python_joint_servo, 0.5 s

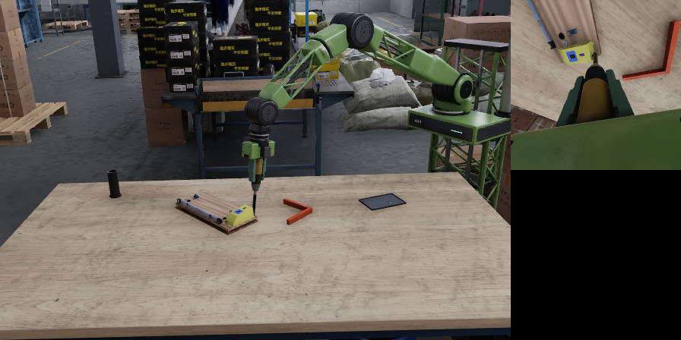R joints -1 60 65 4 46 -102, 1121 29 154, 15 5 -99, -97 -18 -15, 34. Torso joints 698. Base. Camera 2016 1424 845, -50 -78 -37, -83 55 -3
arm.servo_j([-0.016, 1.052, 1.130, 0.071, 0.806, -1.775])
arm.gripper.move(0.034)
torso.move(0.698)
base.move(0.000, 0.000, 0.000)

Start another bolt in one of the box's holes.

arm.servo_j([-0.007, 0.995, 1.301, 0.142, 0.573, -1.846])
arm.gripper.move(0.024)
